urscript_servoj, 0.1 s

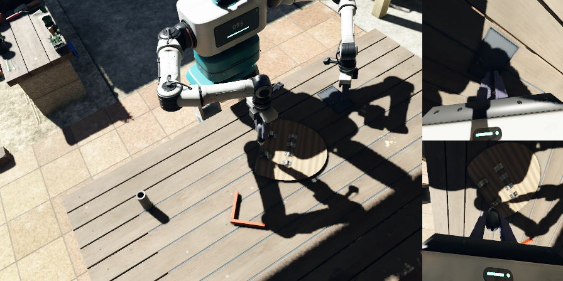R joints 96 30 -96 98 -85 86 -22, 459 -111 179, 0 0 -100, 100 -1 0, 31. L joints 63 69 -83 107 -113 75 -98, 431 374 36, 11 9 -99, -64 77 0, 11. Torso joints 362. Base. Camera 1113 -584 1287, -54 21 -81, 51 85 -12
servoj([1.6776, 0.5272, -1.6738, 1.7123, -1.4846, 1.5088, -0.3853]) # right
rq_move(193) # right
servoj([1.1076, 1.1965, -1.4505, 1.8750, -1.9741, 1.3058, -1.7068]) # left
rq_move(234) # left
set_torso([0.362])
set_base([0.000, 0.000, 0.0000])

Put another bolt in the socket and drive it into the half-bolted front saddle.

servoj([1.6739, 0.5279, -1.6758, 1.7128, -1.4878, 1.5044, -0.3858]) # right
rq_move(212) # right
servoj([1.1430, 1.2129, -1.4854, 1.8387, -1.8818, 1.2500, -2.2245]) # left
rq_move(228) # left
set_torso([0.364])
set_base([0.000, 0.000, -0.0004])
